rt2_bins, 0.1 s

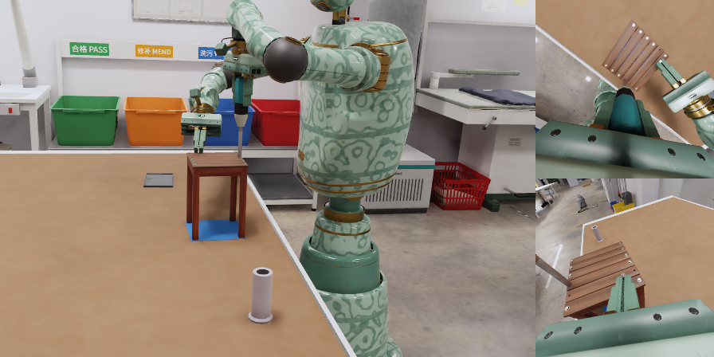R 466 90 214, 15 86 -49, 99 -17 1, 2. L 362 141 354, -1 -1 -100, 45 -89 1, 34. Base. Camera 620 1620 588, -21 -94 -28, -98 21 5

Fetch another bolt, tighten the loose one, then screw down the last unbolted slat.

0 128 128 128 128 128 128 254 128 128 127 128 128 128 255 128 128 128
